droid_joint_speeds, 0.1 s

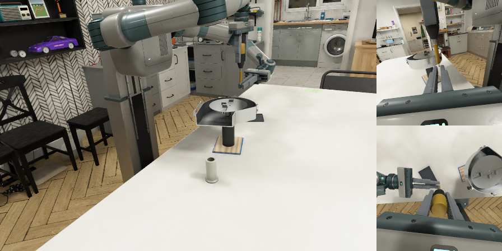R joints 99 -10 -84 90 -82 94 -67, 455 208 332, -1 1 -100, -22 -98 0, 36. L joints 55 67 -84 100 -17 63 -112, 458 219 201, -18 -97 -15, -98 18 0, 9. Torso joints 743. Base. Camera 925 -927 563, -52 74 -42, 83 55 -8

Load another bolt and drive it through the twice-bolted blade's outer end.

[0.07, -0.01, 0.06, -0.03, 0.06, 0.05, -0.01, 0.80, 0.00, 0.00, 0.00, 0.00, 0.00, 0.00, 0.00, 0.92, 0.000, 0.000, 0.000, 0.00]
